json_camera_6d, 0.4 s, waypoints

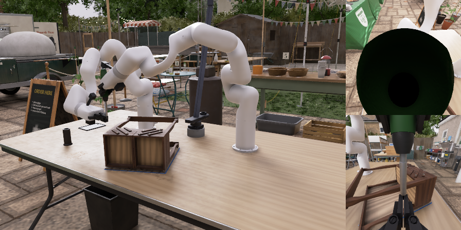R -336 15 1542, 79 24 -56, -60 20 -77, 2. L -315 -113 1492, -57 50 66, 67 -19 72, 29. Camera 544, -3 -97 -23
{"right": {"position": [-0.336, 0.015, 1.542], "rotation": [0.075, -0.948, -0.309, -0.604, 0.203, -0.771], "gripper": 0.002}, "left": {"position": [-0.315, -0.113, 1.492], "rotation": [-0.484, -0.845, 0.227, 0.668, -0.189, 0.720], "gripper": 0.029}}

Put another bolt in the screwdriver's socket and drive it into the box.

{"right": {"position": [-0.335, 0.014, 1.543], "rotation": [0.070, -0.948, -0.309, -0.605, 0.206, -0.769], "gripper": 0.000}, "left": {"position": [-0.315, -0.111, 1.493], "rotation": [-0.492, -0.843, 0.218, 0.658, -0.196, 0.727], "gripper": 0.000}}
